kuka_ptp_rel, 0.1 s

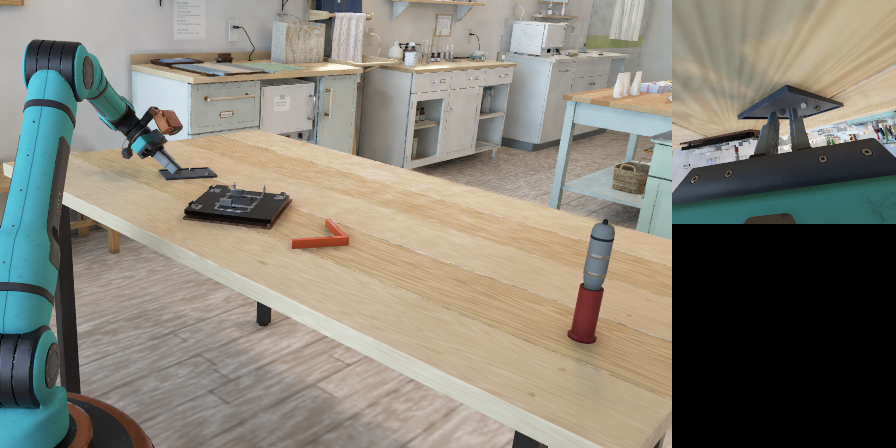R joints -47 34 79 -48 86 117, 765 507 781, 40 -66 -64, 85 52 0, 15. Base. Camera -366 -1097 1297, 72 62 -32, 67 -74 7

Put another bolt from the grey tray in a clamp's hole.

PTP_REL {A1 0.01, A2 -0.01, A3 0.05, A4 0.00, A5 -0.03, A6 0.01}
